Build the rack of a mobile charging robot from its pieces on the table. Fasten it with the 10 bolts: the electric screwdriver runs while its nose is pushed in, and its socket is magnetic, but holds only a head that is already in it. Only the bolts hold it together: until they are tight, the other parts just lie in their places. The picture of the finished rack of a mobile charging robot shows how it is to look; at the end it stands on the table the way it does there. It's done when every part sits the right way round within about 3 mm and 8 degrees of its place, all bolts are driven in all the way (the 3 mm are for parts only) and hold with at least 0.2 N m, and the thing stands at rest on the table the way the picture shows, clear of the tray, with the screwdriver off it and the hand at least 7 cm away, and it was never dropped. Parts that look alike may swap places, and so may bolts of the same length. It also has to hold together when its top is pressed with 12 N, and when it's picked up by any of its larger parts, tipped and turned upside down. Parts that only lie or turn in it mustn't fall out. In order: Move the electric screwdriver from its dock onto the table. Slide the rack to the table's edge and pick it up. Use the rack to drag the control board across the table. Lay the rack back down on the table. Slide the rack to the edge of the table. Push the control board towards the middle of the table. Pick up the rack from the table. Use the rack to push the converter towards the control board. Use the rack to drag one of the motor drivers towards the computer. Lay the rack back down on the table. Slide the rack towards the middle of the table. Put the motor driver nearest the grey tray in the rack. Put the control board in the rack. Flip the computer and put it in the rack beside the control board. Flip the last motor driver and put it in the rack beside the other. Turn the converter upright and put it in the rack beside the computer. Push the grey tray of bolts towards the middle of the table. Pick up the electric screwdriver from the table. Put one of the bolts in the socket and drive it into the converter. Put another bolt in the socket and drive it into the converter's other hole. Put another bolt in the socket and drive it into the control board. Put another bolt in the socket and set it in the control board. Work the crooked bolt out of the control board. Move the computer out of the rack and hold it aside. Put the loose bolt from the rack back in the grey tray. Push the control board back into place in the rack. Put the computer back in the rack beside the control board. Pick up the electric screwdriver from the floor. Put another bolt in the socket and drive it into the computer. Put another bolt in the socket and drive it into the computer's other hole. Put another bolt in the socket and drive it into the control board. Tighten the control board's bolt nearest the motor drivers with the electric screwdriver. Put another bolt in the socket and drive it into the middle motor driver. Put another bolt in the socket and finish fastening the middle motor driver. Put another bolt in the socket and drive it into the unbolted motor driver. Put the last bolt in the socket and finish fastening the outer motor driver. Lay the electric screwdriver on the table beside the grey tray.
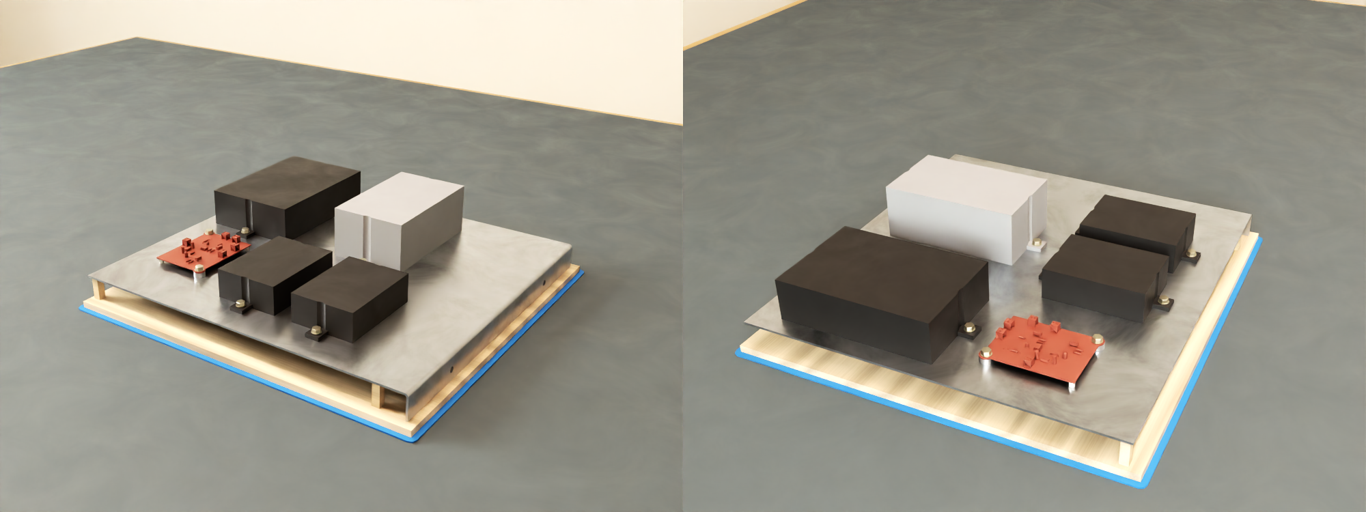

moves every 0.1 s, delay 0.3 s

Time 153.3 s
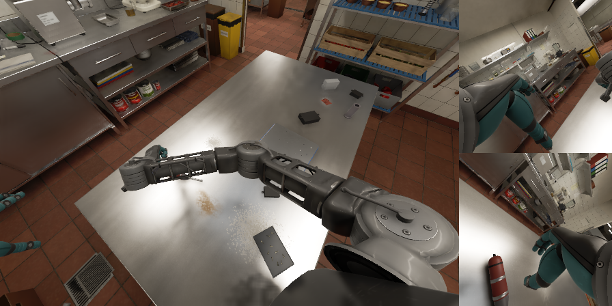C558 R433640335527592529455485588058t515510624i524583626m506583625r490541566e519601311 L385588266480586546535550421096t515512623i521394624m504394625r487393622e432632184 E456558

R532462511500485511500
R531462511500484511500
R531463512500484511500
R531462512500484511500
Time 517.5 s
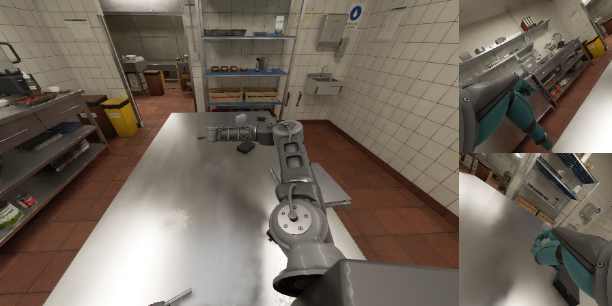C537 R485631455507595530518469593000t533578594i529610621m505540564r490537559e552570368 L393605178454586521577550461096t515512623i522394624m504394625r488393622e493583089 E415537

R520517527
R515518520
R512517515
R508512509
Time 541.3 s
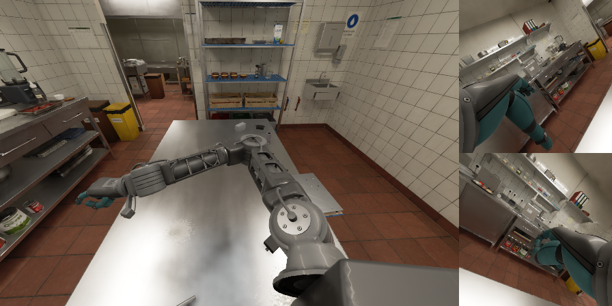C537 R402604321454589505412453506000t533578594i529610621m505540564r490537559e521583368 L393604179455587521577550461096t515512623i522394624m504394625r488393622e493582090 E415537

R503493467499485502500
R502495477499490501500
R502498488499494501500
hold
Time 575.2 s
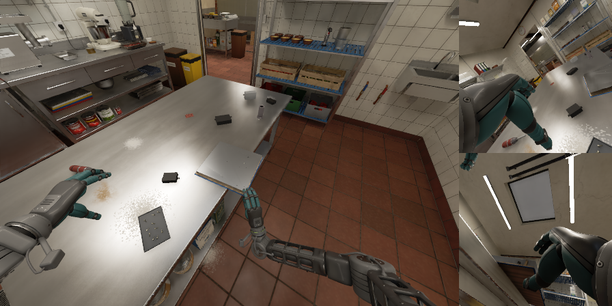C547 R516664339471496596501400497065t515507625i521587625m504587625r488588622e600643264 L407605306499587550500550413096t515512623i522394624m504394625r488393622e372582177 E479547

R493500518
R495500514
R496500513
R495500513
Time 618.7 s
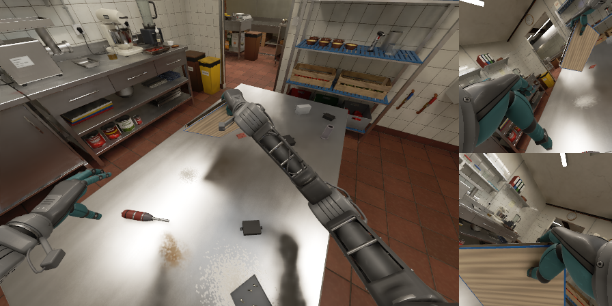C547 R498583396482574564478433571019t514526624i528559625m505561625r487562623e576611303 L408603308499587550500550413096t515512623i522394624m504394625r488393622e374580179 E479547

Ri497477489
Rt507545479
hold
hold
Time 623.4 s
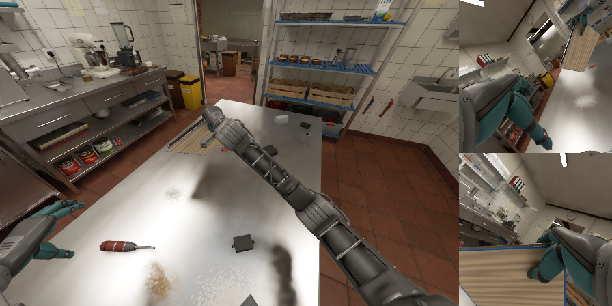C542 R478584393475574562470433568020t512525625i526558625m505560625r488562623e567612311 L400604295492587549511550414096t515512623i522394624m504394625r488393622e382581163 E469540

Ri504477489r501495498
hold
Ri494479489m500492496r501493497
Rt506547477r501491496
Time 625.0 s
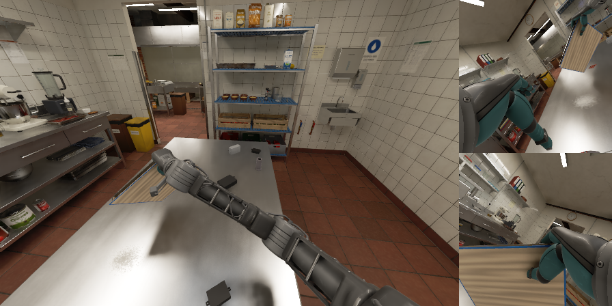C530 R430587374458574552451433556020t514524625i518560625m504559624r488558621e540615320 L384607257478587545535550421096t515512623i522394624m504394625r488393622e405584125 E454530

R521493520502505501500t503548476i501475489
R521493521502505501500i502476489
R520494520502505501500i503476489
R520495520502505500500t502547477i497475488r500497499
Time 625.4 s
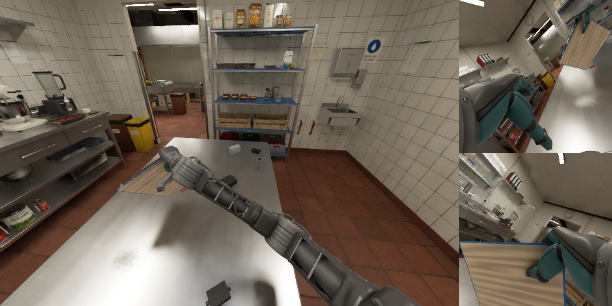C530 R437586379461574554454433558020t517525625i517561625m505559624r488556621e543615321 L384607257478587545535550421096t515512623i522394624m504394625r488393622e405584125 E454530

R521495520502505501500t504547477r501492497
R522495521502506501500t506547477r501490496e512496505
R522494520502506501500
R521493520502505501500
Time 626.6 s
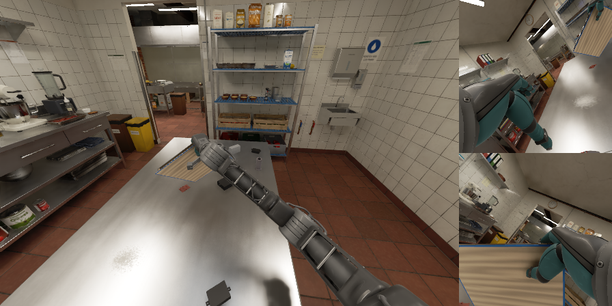C530 R463584404474574562467433566020t516525625i522560625m505560625r488559622e555612325 L384607257478587545535550421096t515512623i522394624m504394625r488393622e405584125 E454530

R516495524502508501500
R516494524502508501500e498491503
R515494524502508500500
R515494525502508500500m500493497
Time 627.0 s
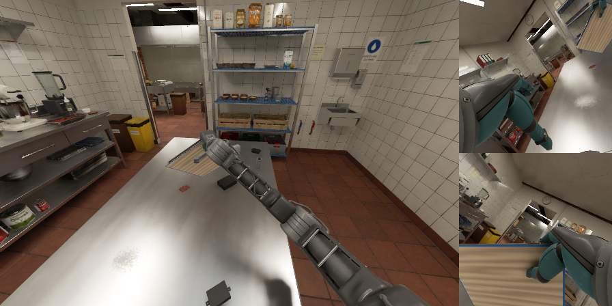C530 R471583414480573565473432568020t516525625i522560625m505560625r488559622e556610326 L384607257478587545535550421096t515512623i522394624m504394625r488393622e405584125 E454530

R514496525502508501500
R514495525502508501500
R514495525502508501500
R515495526502508500500
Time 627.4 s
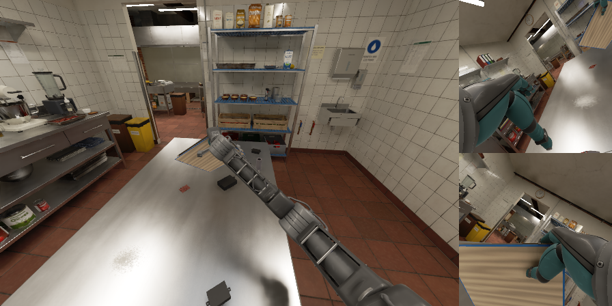C530 R478583424488573567481432571020t516525625i522560625m505560625r488559622e554608327 L384607257478587545535550421096t515512623i522394624m504394625r488393622e405584125 E454530

R515495526502508500500
R515495526502508500500
R513495523502507501500
R511495519502506501500
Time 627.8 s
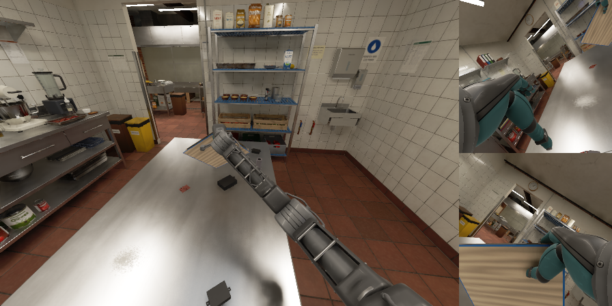C530 R484583434495573568489432573020t516525625i522560625m505560625r488559622e550603328 L384607257478587545535550421096t515512623i522394624m504394625r488393622e405584125 E454530

R506495512
R502495506
hold
R500496500502500500500
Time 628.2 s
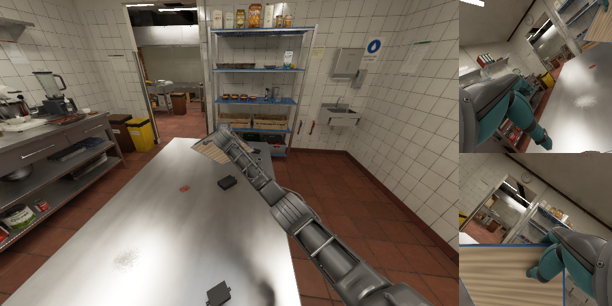C530 R490583443502573568497432573020t516525625i522560625m505560625r488559622e546598328 L384607257478587545535550421096t515512623i522394624m504394625r488393622e405584125 E454530

hold
R500496501
R500496501502500499500
hold
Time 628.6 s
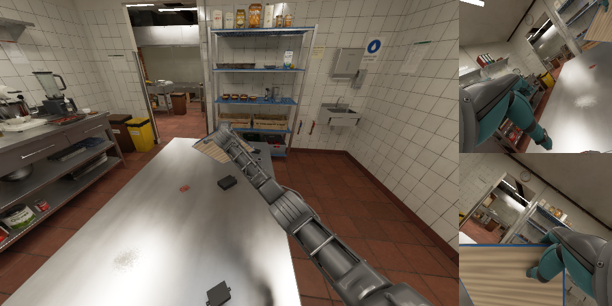C530 R491582445502573568498432573020t516525625i522560625m505560625r488559622e545597329 L384607257478587545535550421096t515512623i522394624m504394625r488393622e405584125 E454530

Rt504547476
hold
hold
hold
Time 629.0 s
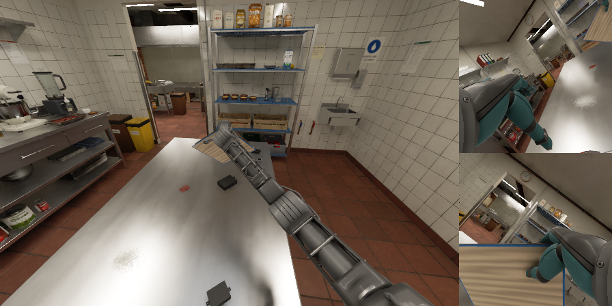C530 R491582445503573568497432573020t516525625i522560625m505560625r488559622e545597329 L384607257478587545535550421096t515512623i522394624m504394625r488393622e405584125 E454530

hold
hold
hold
hold
hold
Rr501492496
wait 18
Rm500494498
hold
hold
hold
Rm501493497
hold
hold
Rm500494497
hold
hold
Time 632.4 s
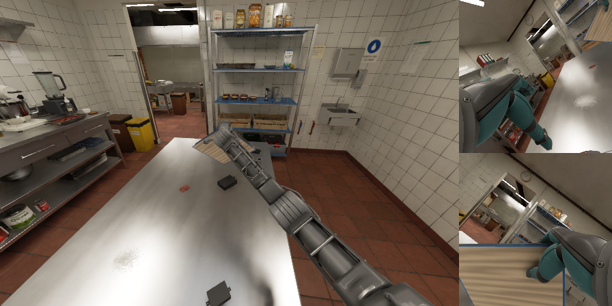C530 R491583445503573568497432573020t516525625i522560625m505560625r488559622e545597329 L384607257478587545535550421096t515512623i522394624m504394625r488393622e405584125 E454530

R499498502500500500500
R497504503497499500500
R496509503494498499500
R495511503493497499500i498476489
R495511503494497499500
R496512503495498499500t504547476i499477489
R496511503498498498500t504548475i502479491r501494497
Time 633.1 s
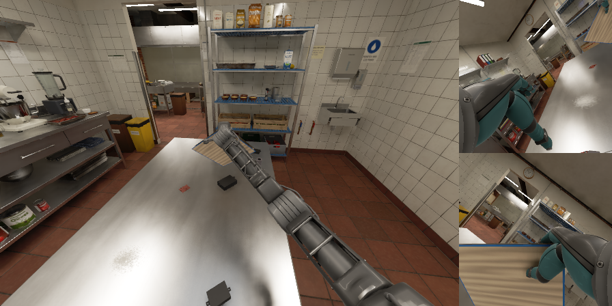C530 R490586445503577564496437577020t516525625i522560625m505560625r488559622e543595329 L384607257478587545535550421096t515512623i522394624m504394625r488393622e405584125 E454530

R495512502500498498500i502478490r500496498
R495513502501498498500t503547476i500476489
R495513502501498498500
R497511502501498498500
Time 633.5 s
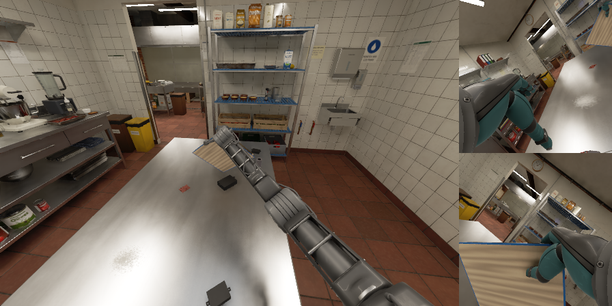C530 R489592446502582557492444582020t517526625i520561625m505560625r488557621e541593328 L384607257478587545535550421096t515512623i522394624m504394625r488393622e405584125 E454530

R500512502i502478490
R502511502i503478491
Ri501477490
R502511502i498475488
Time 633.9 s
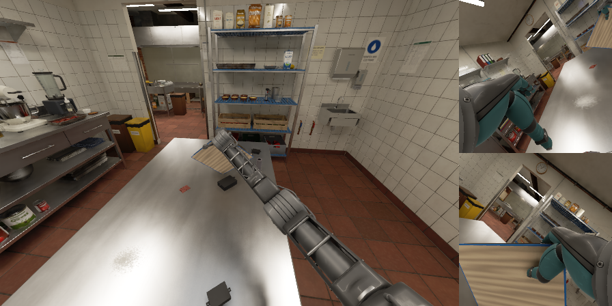C530 R486596446502582557488444582020t515526624i517561625m505560625r487558621e540595328 L384607257478586545535550421096t515512623i522394624m504394625r488393622e405584125 E454530

Ri499476489r501493497
Ri503478491m500492497
Ri500476489
Ri498475488r501493497
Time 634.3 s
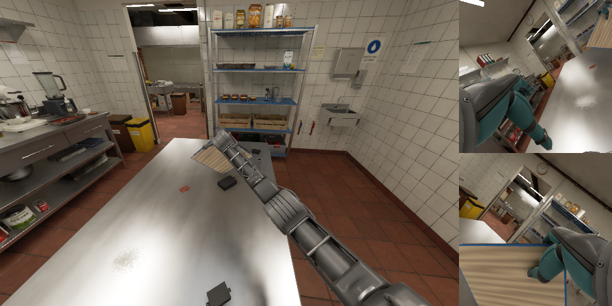C530 R486596446502582557487444582020t514527624i517562625m505561625r487559621e540595328 L384607257478587545535550421096t515512623i522394624m504394625r488393622e405584125 E454530

Ri502477491
Ri504478492r501495498
hold
Ri504478491
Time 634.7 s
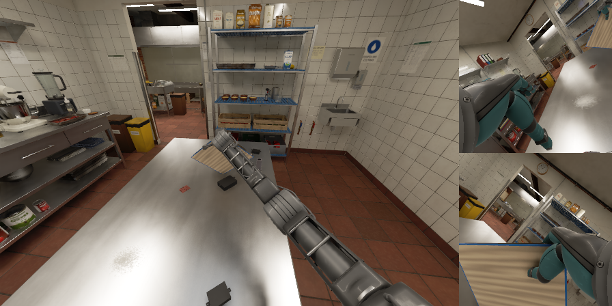C530 R486596446502582557487444582020t514527624i515562624m504561625r488559621e540595328 L384607257478587545535550421096t515512623i522394624m504394625r488393622e405584125 E454530

Ri503477491r500495498
hold
hold
hold
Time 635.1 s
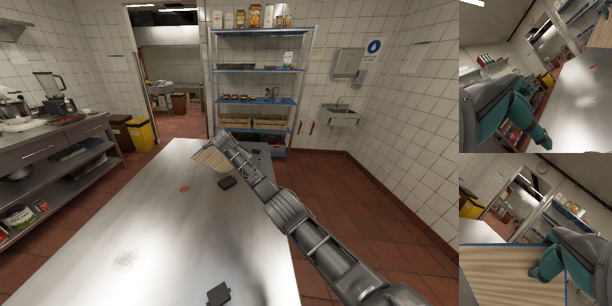C530 R486596446502582557487444582020t514527624i517562625m504561625r488560621e540595328 L384607257478587545535550421096t515512623i522394624m504394625r488393622e405584125 E454530

Ri503477490
Rt507546476
hold
Ri504477491
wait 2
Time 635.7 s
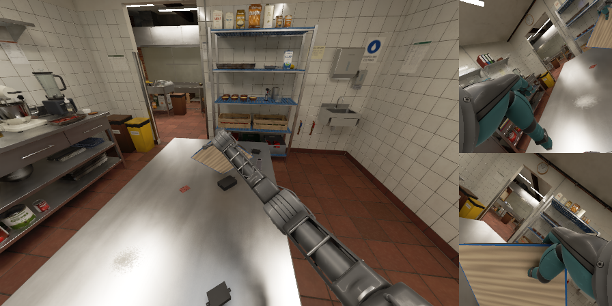C530 R486596446502582557487444582020t514527624i516562624m504561625r487560621e540595328 L384607257478587545535550421096t515512623i522394624m504394625r488393622e405584125 E454530

Rm501491496
Rr501496499
Ri504476490
hold
hold
Rr500495498
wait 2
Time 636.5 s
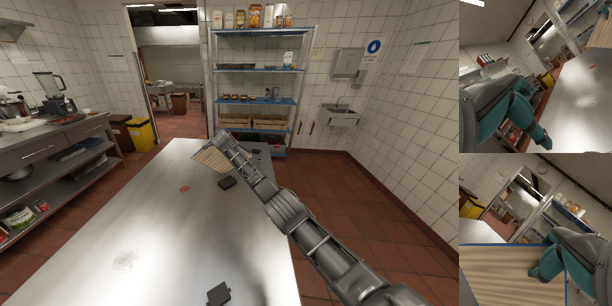C530 R486596446502582557487444582020t514527624i517562625m505561625r488560621e540595328 L384607257478587545535550421096t515512623i522394624m504394625r488393622e405584125 E454530

hold
hold
hold
hold
Rm500491496
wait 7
Rr501496499
hold
Rt508546476
hold
Ri503475489
hold
hold
Rr500496499
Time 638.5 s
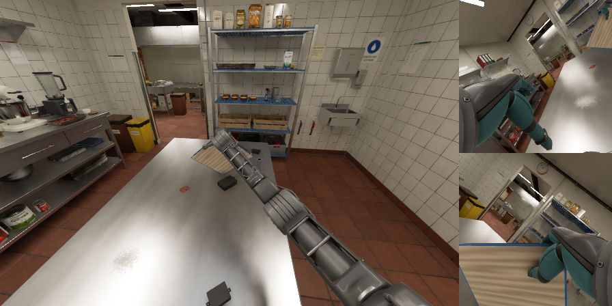C530 R486596446502582557487444582020t514527624i517562625m505561625r488560622e540595328 L384607257478587545535550421096t515512623i522394624m504394625r488393622e405584125 E454530

hold
Rt507546476
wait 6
Ri503474489
hold
Ri501475489m500491496
Ri497479491r500494498
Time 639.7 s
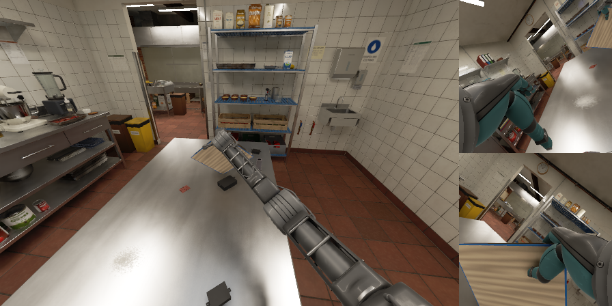C530 R486596446502582557487444582020t514527624i517562625m504561625r487560622e540595328 L384607257478587545535550421096t515512623i522394624m504394625r488393622e405584125 E454530

Ri495480492
hold
Ri497478490
Ri499476490
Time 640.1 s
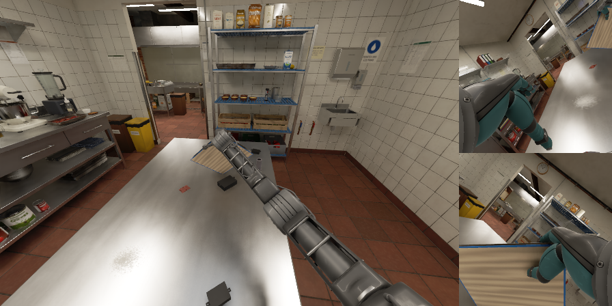C530 R486596446503582557487444582020t515527624i524562625m505561625r487561622e540595328 L384607257478587545535550421096t515512623i522394624m504394625r488393622e405584125 E454530

hold
hold
Rt507546476i495479491
hold
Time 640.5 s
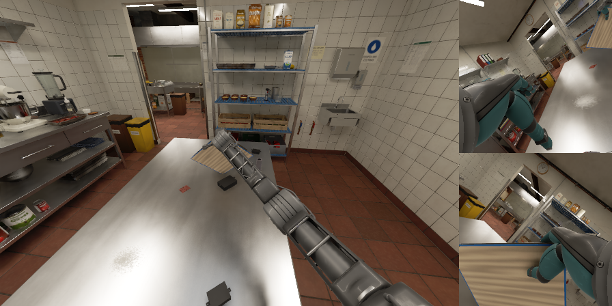C530 R486596446503582557487444582020t515527624i524562625m504561625r487561622e540595328 L384607257478587545535550421096t515512623i522394624m504394625r488393622e405584125 E454530

Ri495478491
R502510503499500500500t506541480i498479491m500492497r501495498
R502509504495500500500t505534486i500483494m500495498r501496499
R503509505491501500500t504527491i500487496m500497499r501498499
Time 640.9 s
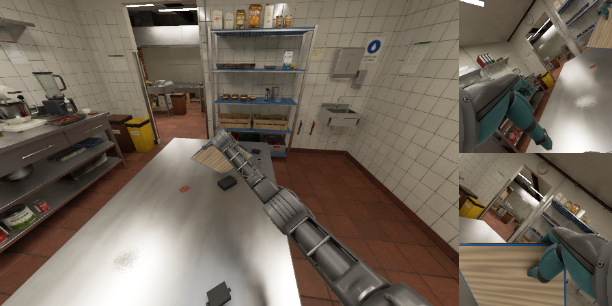C530 R486596446503582557487444582020t515527624i521562625m504561625r487560622e540595328 L384607257478587545535550421096t515512623i522394624m504394625r488393622e405584125 E454530

R502509504488501500500t502518495i500492498m500499500r500499500
R502509503488500500500t501514497i499494499m500500501
R502509500489500500500t500511498i500495499r500499500e477446491
Rt499509498m500499500e483457492 Le500502500
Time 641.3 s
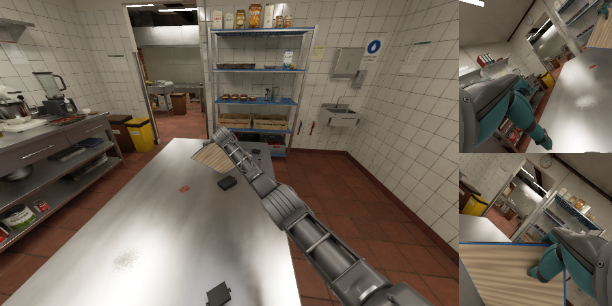C530 R486596447503587550487451586020t516528624i522563625m504562625r487560622e538590328 L384607257478586545535550421096t515512623i522394624m504394625r488393622e405584125 E454530

Rt499507499i500495499
R503509497499500499500t499507498i500496499m500499499e498499498
Rt499506499 Le500499500
Ri499497499
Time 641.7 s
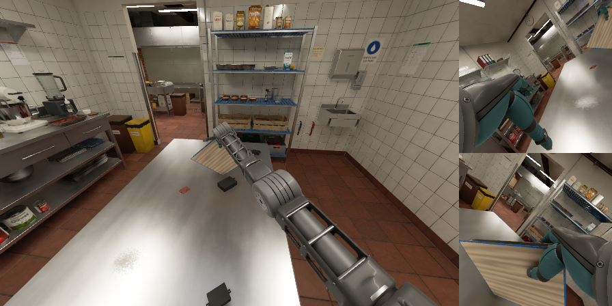C530 R486600445502592540488461591021t516527624i522564626m504563626r487561622e530575324 L384611256478586545535550421096t515512623i522394624m504394625r488393622e405586123 E454530

Rt499506499
Rt500506499
Rt500505499
hold
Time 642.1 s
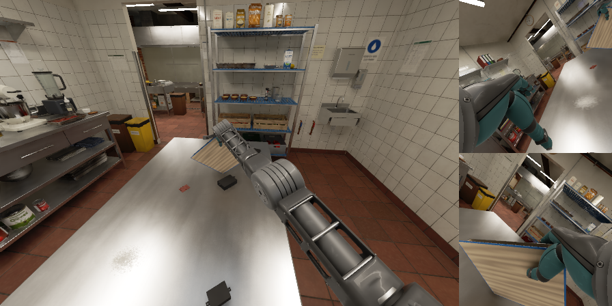C530 R486595446502592540487461591022t515527625i521564626m504563626r487561622e528563323 L384606257478586545535550421096t515512623i522394624m504394625r488393622e405583125 E454530

R502507500
hold
Re506525507
Re505524506
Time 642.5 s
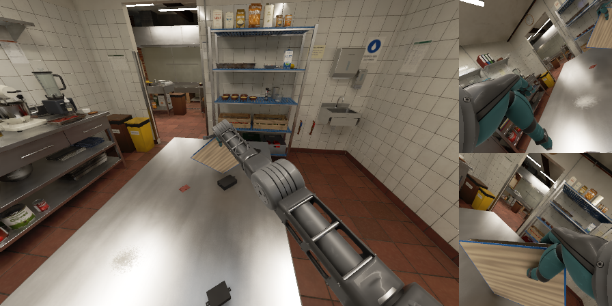C530 R486595446502592540487461591022t515526625i521564626m504563626r487560622e528563323 L384606257478586545535550421096t515512623i522394624m504394625r488393622e405583125 E454530

Re505524506
Rt499505499e505524506
Re505524506
Re505524506
Re505524506
Re505524506
Re505524506
Re505524506
Re505524506
Re505524506
Re505524506
Re505524506
Re505524506
Re505524506
Re505524506
Re505524506
Re505524506
Re505524506
Re505524506
Re505524506
Re505524506
Re505524506
Re505524506
Re505524506
Re505524506
Re505524506
Re505524506
Re505524506
Re505524506
Re505524506
Re505524506
Re505523506
Re505523506
Re505523506
Rt500516496i500491498m501497499e508534508
R503507497t502530489i499483494m501492497r501496499e513553512
R504507495t505544479i499475489m501488494r501494498 Le500500500
Rt505545477i499474488m500487494r501493498
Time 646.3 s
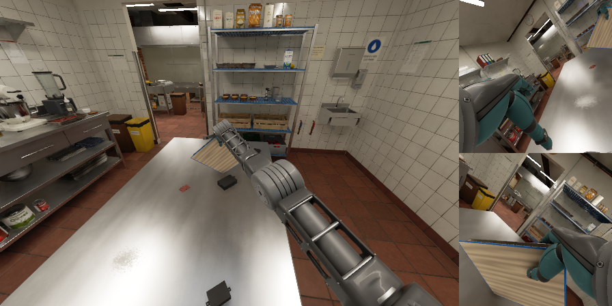C530 R486595446502592540487461591022t515526625i521564626m504563626r487560622e528564323 L384606257478587545535550421096t515512623i522394624m504394625r488393622e405583125 E454530

Ri499473488m500487494
hold
hold
hold
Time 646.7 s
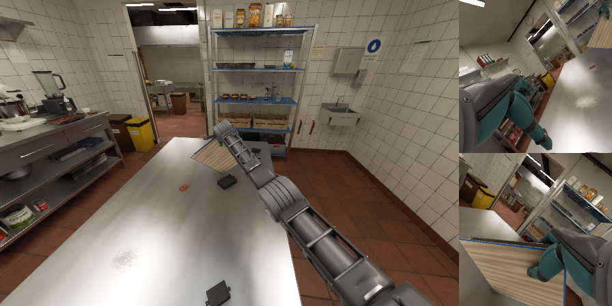C530 R484597440503592539487461591018t516528624i520562625m504561625r487559622e530582322 L381607252479587545535550421096t515512623i522394624m504394625r488393622e401585120 E454530

Rt503544477
R501505500i502473488
hold
hold
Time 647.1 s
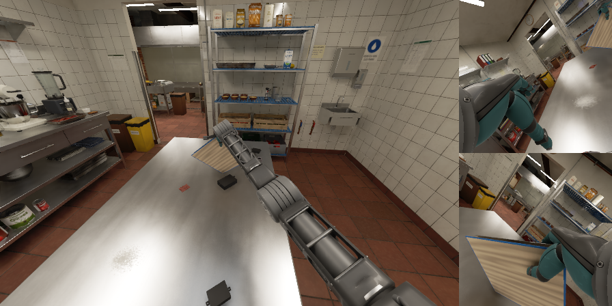C530 R484597440503592539487461591018t517529624i518563625m504561625r487558622e530582322 L381607252479587545535550421096t515512623i522394624m504394625r488393622e401585120 E454530

Rm501488495
Rr501494498
Rt502545477
hold
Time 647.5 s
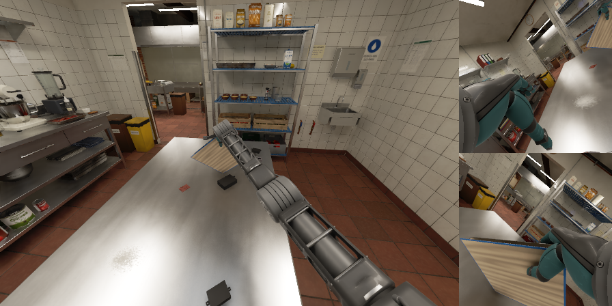C530 R484597440503592539487461591018t516528624i522562625m504561625r487559622e530582322 L381607252479587545535550421096t515512623i522394624m504394625r488393622e401585120 E454530

hold
hold
hold
hold
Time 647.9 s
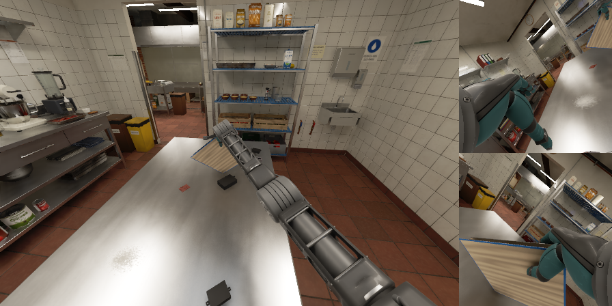C530 R484597440503592539487461591018t516528624i522562625m504561625r488559622e530582322 L381607252479587545535550421096t515512623i522394624m504394625r488393622e401585120 E454530

hold
hold
hold
hold
hold
Rm500488495
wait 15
Ri498473487
hold
hold
Rt502544477
Ri501473488
hold
hold
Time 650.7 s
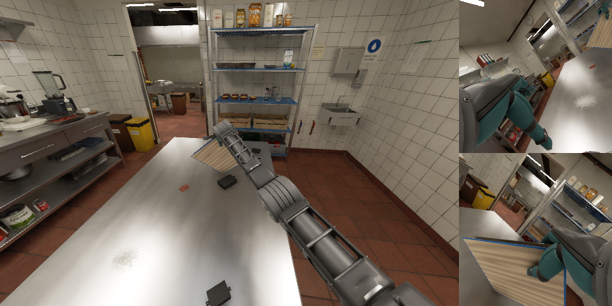C530 R484597440503592539487461591018t516528624i519562625m504561625r488559622e530582322 L380607252479587545535550421096t515512623i522394624m504394625r488393622e401585120 E454530

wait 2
R502505501
R503505501
R505505501 B501501501
R507505501499501500500 B502502502
R509505500t502544477e500505500 B503502503
R510505500 Le500500500 B503503503
R513505501 B504503503
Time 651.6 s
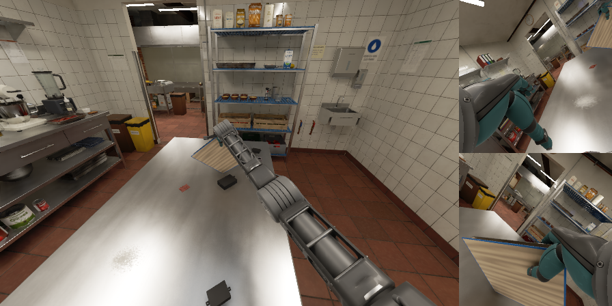C530 R484597440502592539487461591018t516528624i519562625m504561625r488559622e531583322 L380607252479587545535550421096t515512623i522394624m504394625r488393622e401585120 E454530

R515505500500501499500 B505503504
R518505501499502499500 B505504505
R517505501 B506505505
R519506499499502500500 B507505505
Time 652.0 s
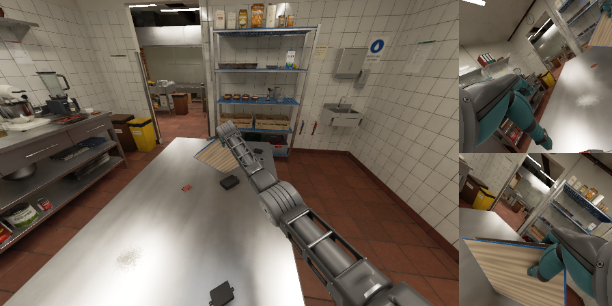C530 R496600446502592539488461591018t515528624i519562625m504561625r488559622e540590328 L388610258479587545535550421096t515512623i522394624m504394625r488393622e409587126 E454530

R521505501t501544477 B508506506
R524505501e517509503 B508506507
R525505500499502499500 Le500500500 B509506508
R526506500 B509507508
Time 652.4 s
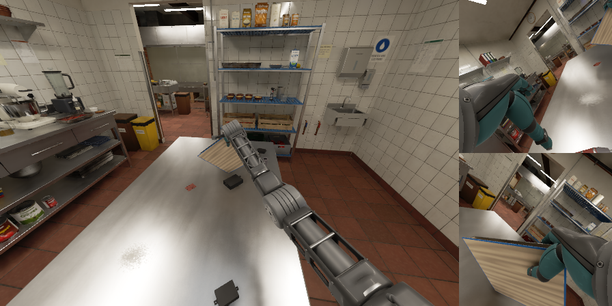C531 R499596444503592539490462592018t515528624i519562625m504561625r488559622e541591328 L384606256478587545535550421096t515512623i522394624m504394625r488393622e405583124 E454530

R528506500499502500500 B510507508
R530505498499502500500 B511507509
R531505499499502500500e522509501 B511508509
R531506499499502499500 B511508510
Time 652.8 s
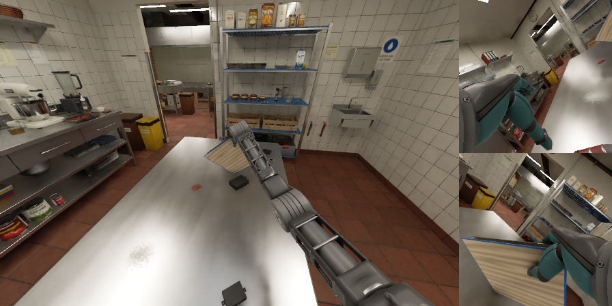C530 R504596442504592539491461592018t515528624i519562625m504561625r488559622e544596326 L382607253478587545536550421096t515512623i522394624m504394625r488393622e404584121 E454530

R533506498499503499500 B512508510
R534505498 B513508511
R536505497499502500500 B513509510
R536506496499502500500 B514509511
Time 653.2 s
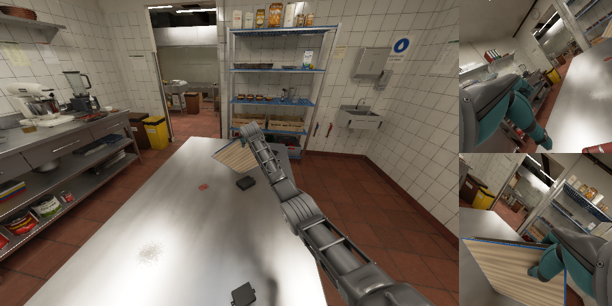C530 R518597443505592539493461592018t515528624i519562625m504561625r488559622e554600329 L384607254478586545536550421096t515512623i522394624m504394625r488393622e406583123 E454530

R537506495499503500500 B514509511
R537505496499503500500 B515509512
R538506496499503500500 B515509512
R539506495498503499500r500493497 B515509512
